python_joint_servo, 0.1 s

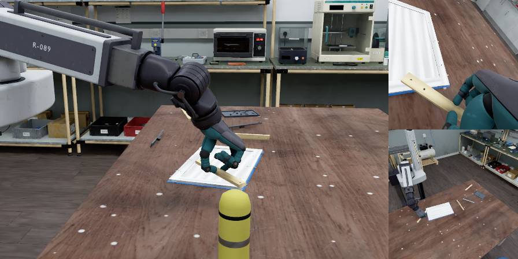R joints 14 78 42 23 -60 -53, 601 -66 818, -15 -7 -99, 84 51 -17, 0, tips 17 35 104, 19 61 104, 7 33 70, -8 28 64, -17 31 57. Torso joints 645. Base. Camera 632 -966 1165, -9 96 -26, 100 9 0
arm.servo_j([0.239, 1.356, 0.042, 0.395, -1.048, -0.923])
arm.gripper.move(0.000)
arm.move_thumb(0.017, 0.035, 0.104)
arm.move_index(0.019, 0.061, 0.104)
arm.move_middle(0.007, 0.033, 0.070)
arm.move_ring(-0.008, 0.028, 0.064)
arm.move_little(-0.017, 0.031, 0.057)
torso.move(0.645)
base.move(0.000, 0.000, 0.000)

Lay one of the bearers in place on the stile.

arm.servo_j([0.183, 1.353, 0.048, 0.411, -1.082, -0.987])
arm.move_thumb(0.018, 0.043, 0.098)
arm.move_index(0.019, 0.055, 0.102)
arm.move_little(-0.016, 0.031, 0.057)
